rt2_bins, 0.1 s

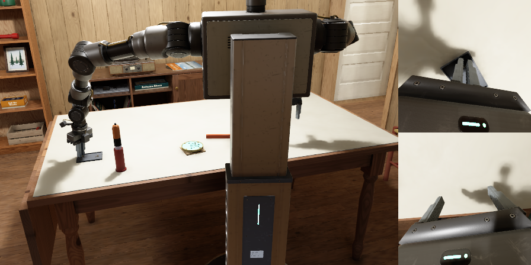R 427 -218 882, 0 0 -100, 37 -93 0, 103. L 299 753 779, 8 14 -99, 87 -49 0, 8. Base. Camera -1201 170 1509, 92 2 -39, 1 -100 -3

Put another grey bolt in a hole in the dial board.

0 128 128 128 128 128 128 17 128 127 133 128 128 128 242 128 128 128
